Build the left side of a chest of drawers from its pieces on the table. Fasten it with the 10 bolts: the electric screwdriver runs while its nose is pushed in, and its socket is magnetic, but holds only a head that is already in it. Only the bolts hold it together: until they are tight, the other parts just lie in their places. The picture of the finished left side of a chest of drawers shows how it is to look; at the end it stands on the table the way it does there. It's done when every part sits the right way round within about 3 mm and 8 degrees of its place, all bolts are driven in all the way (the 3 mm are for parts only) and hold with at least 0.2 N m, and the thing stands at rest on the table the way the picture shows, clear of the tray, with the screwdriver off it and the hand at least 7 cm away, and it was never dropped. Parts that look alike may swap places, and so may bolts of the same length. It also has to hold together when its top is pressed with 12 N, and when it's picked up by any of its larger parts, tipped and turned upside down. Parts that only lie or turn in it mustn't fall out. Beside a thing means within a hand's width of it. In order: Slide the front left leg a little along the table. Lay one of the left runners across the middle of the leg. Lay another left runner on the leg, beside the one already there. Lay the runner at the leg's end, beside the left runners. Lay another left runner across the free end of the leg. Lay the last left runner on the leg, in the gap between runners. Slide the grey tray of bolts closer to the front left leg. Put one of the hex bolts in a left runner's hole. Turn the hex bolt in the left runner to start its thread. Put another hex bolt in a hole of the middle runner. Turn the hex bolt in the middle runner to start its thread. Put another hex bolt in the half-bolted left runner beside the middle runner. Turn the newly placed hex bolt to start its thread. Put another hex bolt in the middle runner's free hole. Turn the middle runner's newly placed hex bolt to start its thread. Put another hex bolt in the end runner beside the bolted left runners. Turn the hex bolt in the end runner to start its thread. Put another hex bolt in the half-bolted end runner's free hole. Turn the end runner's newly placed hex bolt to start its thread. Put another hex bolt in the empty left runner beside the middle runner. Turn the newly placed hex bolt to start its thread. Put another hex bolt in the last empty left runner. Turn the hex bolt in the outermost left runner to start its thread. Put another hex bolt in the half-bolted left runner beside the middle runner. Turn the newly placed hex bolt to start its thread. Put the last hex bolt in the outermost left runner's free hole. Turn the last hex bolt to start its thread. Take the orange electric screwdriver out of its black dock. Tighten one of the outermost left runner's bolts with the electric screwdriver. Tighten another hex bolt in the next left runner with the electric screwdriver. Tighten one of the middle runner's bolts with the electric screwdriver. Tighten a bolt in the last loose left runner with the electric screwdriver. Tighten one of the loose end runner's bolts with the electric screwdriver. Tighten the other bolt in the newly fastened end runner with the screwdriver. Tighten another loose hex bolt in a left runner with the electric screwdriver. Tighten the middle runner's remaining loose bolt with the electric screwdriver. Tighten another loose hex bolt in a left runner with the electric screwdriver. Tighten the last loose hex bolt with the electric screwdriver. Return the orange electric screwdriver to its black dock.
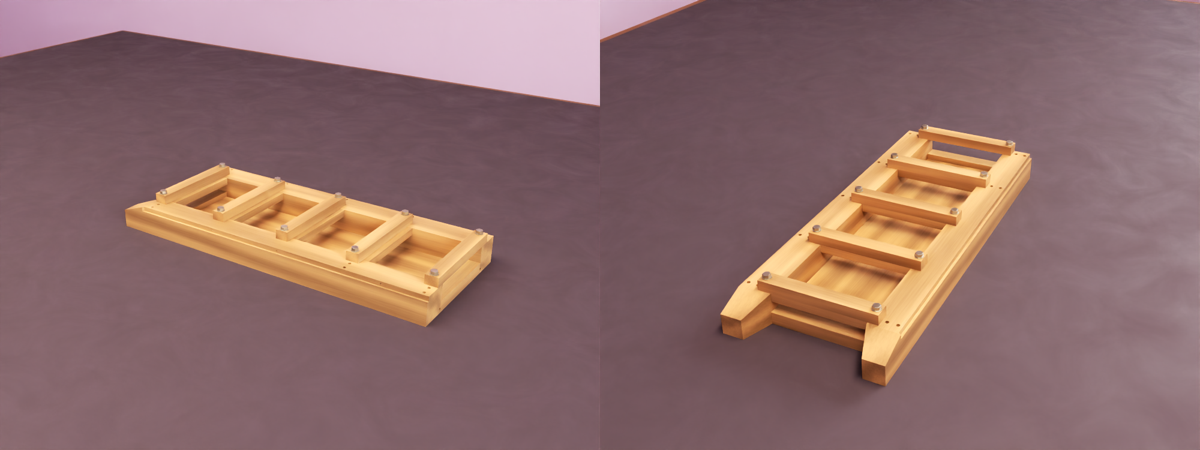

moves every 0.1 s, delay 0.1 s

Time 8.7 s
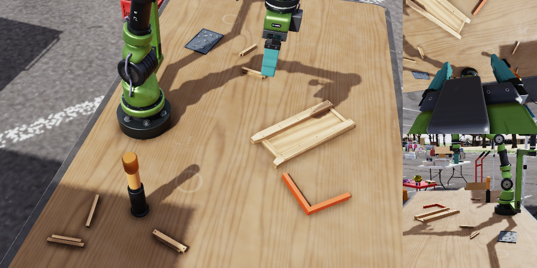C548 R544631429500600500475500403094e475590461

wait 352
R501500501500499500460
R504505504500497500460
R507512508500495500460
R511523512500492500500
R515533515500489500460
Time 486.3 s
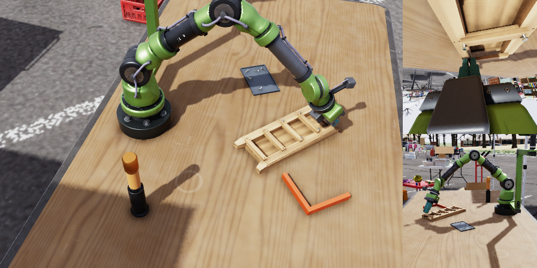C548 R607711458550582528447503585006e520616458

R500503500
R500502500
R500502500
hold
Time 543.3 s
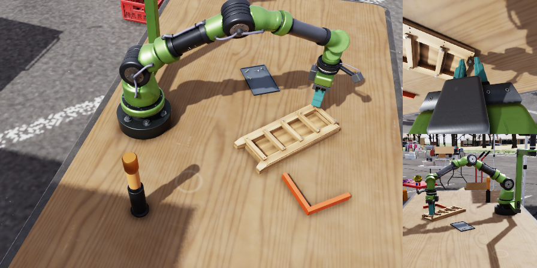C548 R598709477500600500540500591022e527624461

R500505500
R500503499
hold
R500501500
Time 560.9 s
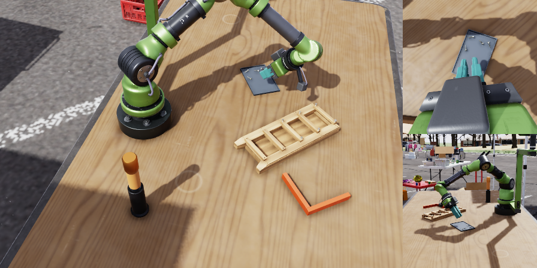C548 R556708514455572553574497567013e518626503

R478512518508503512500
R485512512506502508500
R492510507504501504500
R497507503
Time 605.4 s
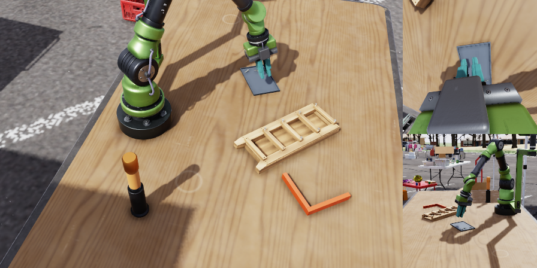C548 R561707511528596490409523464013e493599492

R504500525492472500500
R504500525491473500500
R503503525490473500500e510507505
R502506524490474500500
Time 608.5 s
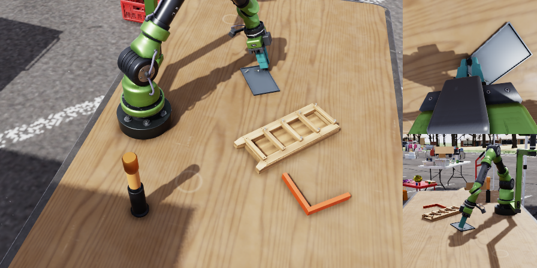C548 R564715532536593489469501405013e502608500

R499505500
R500506500500499500500
R500505499
R499503498
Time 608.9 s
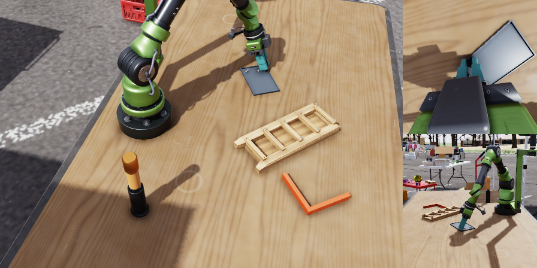C548 R564717532536593489470500405013e502609501

R499501498
R499500498
R499500497
R499500497
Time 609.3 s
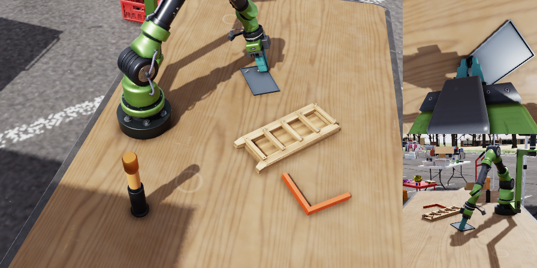C548 R563718531536593489470501405013e502608501

R499500497
hold
hold
R500500500500500500496
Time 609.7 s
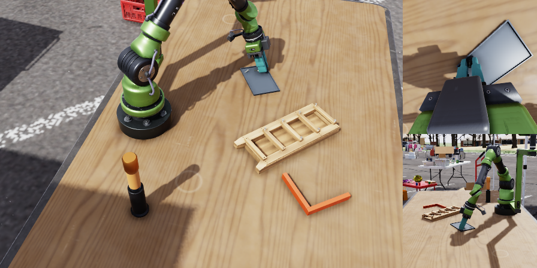C548 R563718530536593489470501405013e502608501

hold
R500500500500500500496
R500500500500500500497
hold
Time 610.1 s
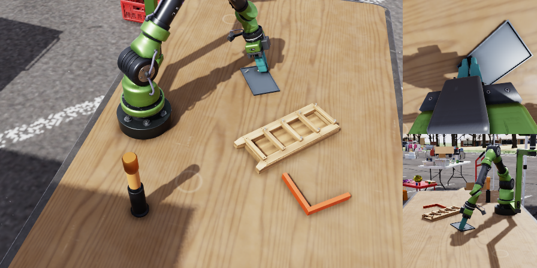C548 R563718530536593489470501405006e502608501

hold
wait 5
Re491501511
hold
hold
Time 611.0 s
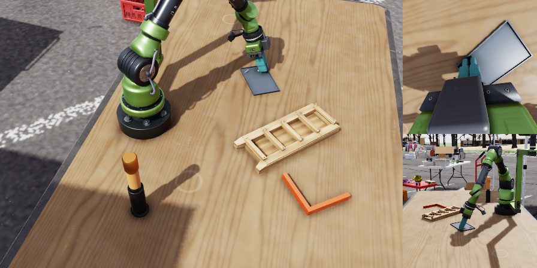C548 R563718530536593489470501405006e499608504

hold
hold
R500499500
R500497500500499500500e502498495
R500495499500495500500
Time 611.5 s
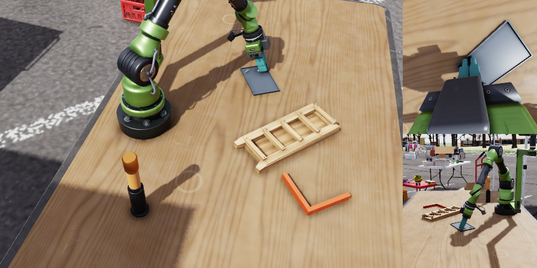C548 R563717530536593490471501404006e500608503

R501494498500490501500
R501495497500483502500
R501498496500477502500
R501500495500473501500
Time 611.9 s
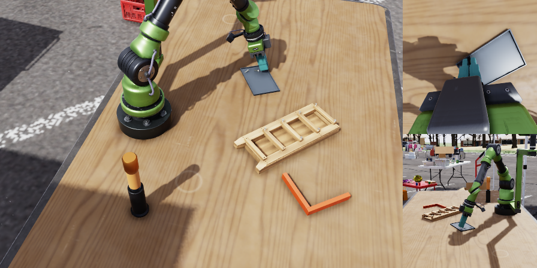C548 R563715529535594498495500400006e501605496

R500500495500472501500
R500499495500472500500
R500499495501472499500
R500500495501475498500
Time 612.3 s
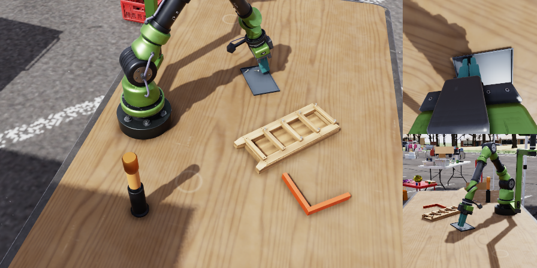C548 R563715526533594513537501407006e505604485

R500502496501479498500
R500504498501486499500
R500505499500493500500
R499505500500497500500
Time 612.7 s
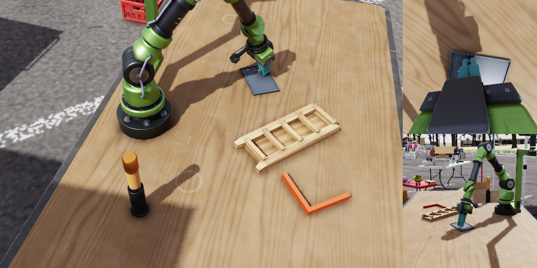C548 R563717525531593521556500417006e508605478

R500504500
hold
hold
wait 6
R500500500500500500507
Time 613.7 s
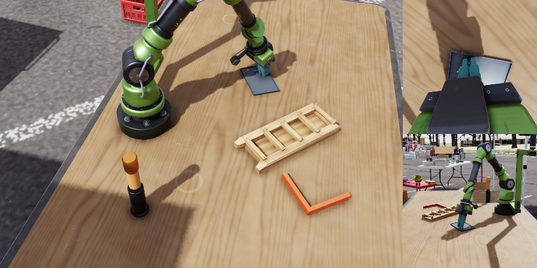C548 R563718525531593522557501418006e509605478

hold
hold
hold
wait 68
R500499500500500499500
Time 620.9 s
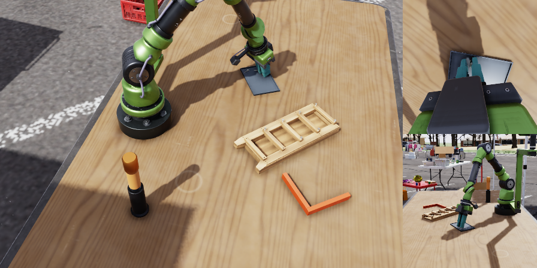C548 R563718525531593522557501418013e509605478

R500496500501500498500
R500495500503500495500
R500495499506500491500
R499496500508500489500
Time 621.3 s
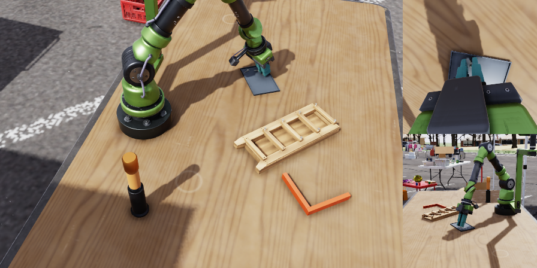C548 R563716525538589526557500418013e504603482

R498496501509500489500
R499496501509500488500
R501495500509501487500e489503522
R501496499510501485500e501505512
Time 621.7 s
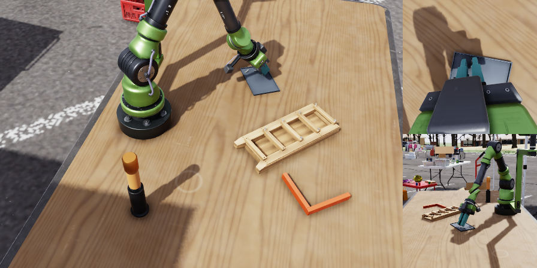C548 R562714526553576537557501418013e496602495

R501498498511500484500
R501499498508500487500e511509505
R501498499505500492500
R500498500503500496500
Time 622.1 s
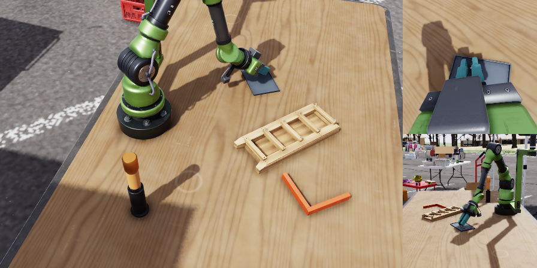C548 R563713525566560545557500418013e500605497

hold
hold
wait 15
R500502501
R500504501
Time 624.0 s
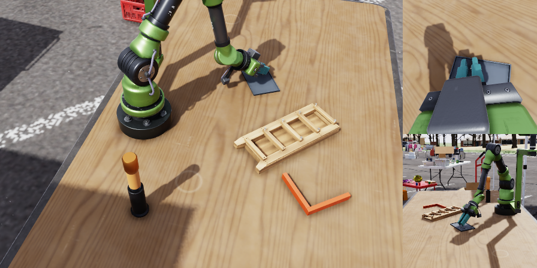C548 R563713525566559546557500418013e501605497

R501505500
R501506500
R500506500
R500504500
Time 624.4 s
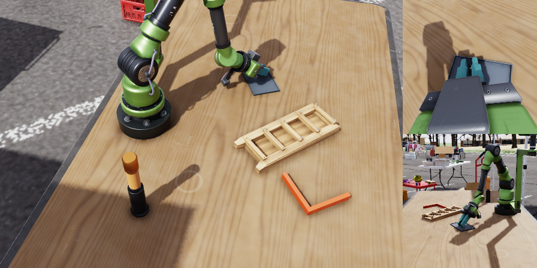C548 R563716525566559546557500418013e503607498

hold
R500501500500500500496
hold
R500500500500500500496
R500500500500500500504
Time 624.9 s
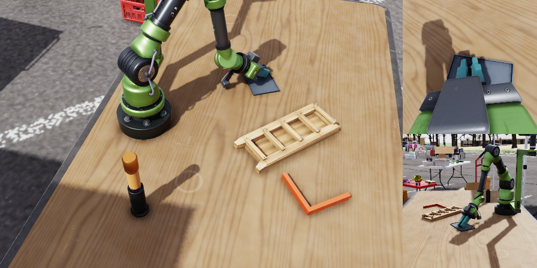C548 R563716525566559546557500418013e503608498

hold
R500500501500500500504
R500500500500500500504
hold
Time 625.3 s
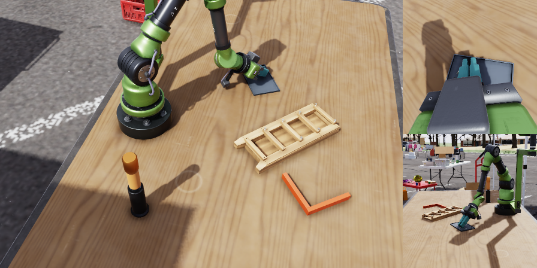C548 R563716525567559546556500417006e503608499

R500500500500500500504
hold
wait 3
Re513497475
hold
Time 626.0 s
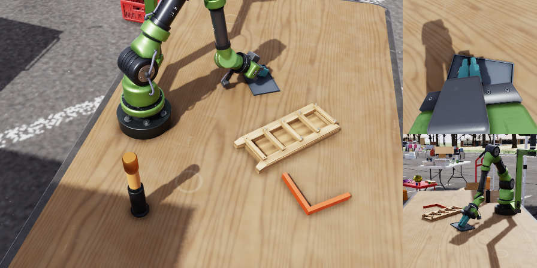C548 R563716525567559546557500418006e505607495

hold
hold
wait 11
R500498499
R500495499499500501500
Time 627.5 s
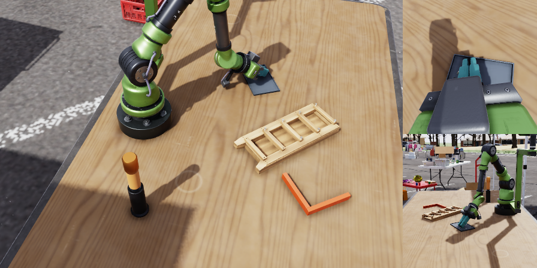C548 R563716525566559546557500418006e506607492

R499490497496500502500
R498484493492500503500
R496481485488501503500
R493481476485500503500
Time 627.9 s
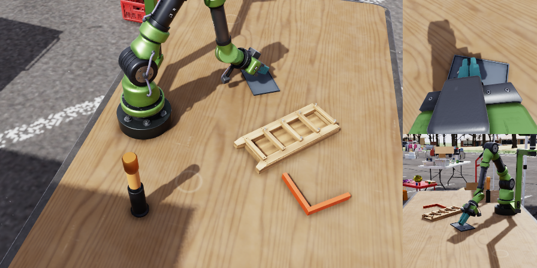C548 R562711523565565540556495418006e497600489

R491484468484501504500
R491489462484502506500
R490494458485503510500
R489497455487505515500
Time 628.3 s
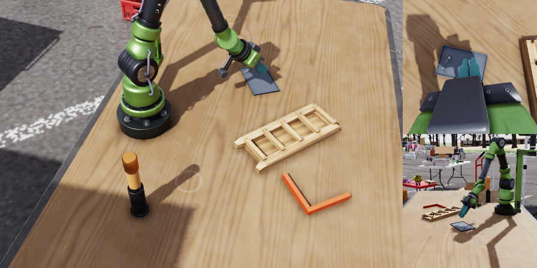C548 R558705508559577523556481420006e484593483

R491498457490506516500
R493498462493504515500
R493499465495503514500e500498483
R491500462496502516500
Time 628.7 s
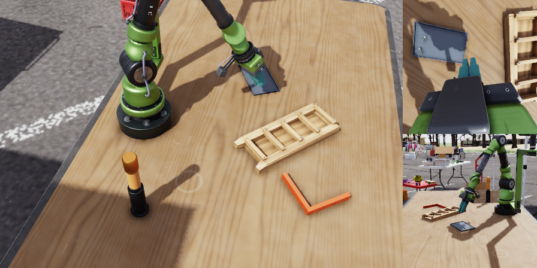C548 R554704491541591508555483418006e482591473

R490500457496501519500
R489501453494502522500
R489502452491502524500
R489502451489502525500
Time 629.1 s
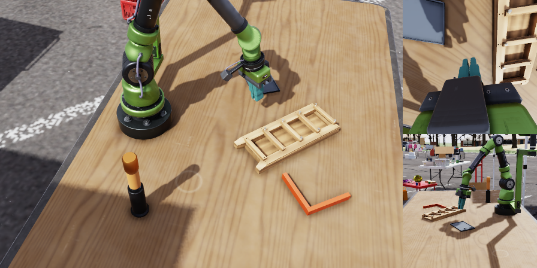C548 R549704472512599501556494418006e488593469

R488502451488503526500
R489504454487503525500
R491506458487502523500
R493507466490502518500
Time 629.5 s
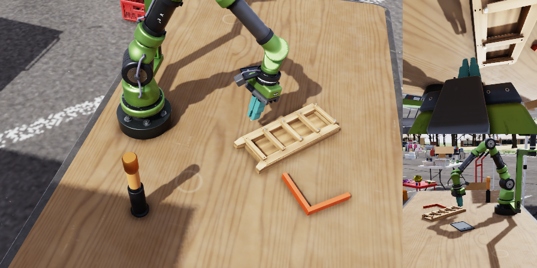C548 R544705452475595485554501416006e502600469

R495508476493502512500
R497507486496501507500
R499505495498500503500
R500503499
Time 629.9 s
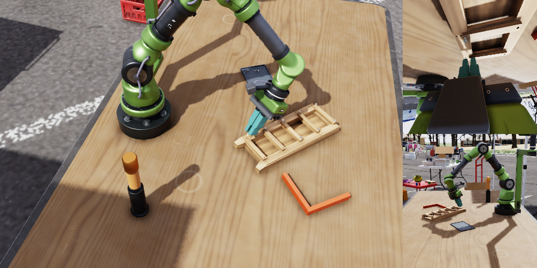C548 R542708443459588478552503415006e509605468

R500502500
hold
hold
hold
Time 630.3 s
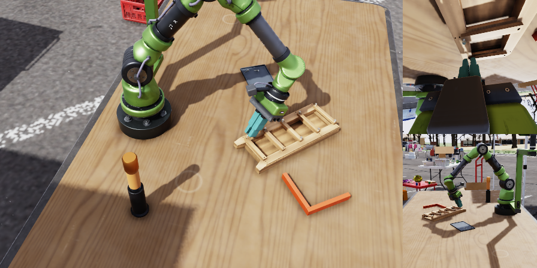C548 R542709443459588477552502415006e510605468

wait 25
R500501500
hold
R500502500
R500503500
R500504500
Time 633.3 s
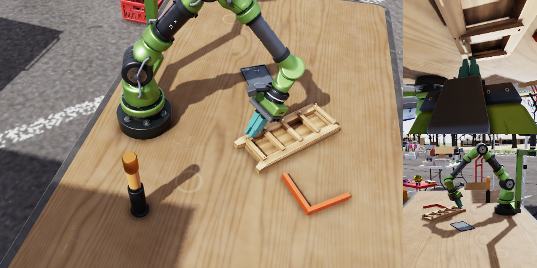C548 R542709443459588477552502415006e510605468

R500503500
R500503500
hold
hold
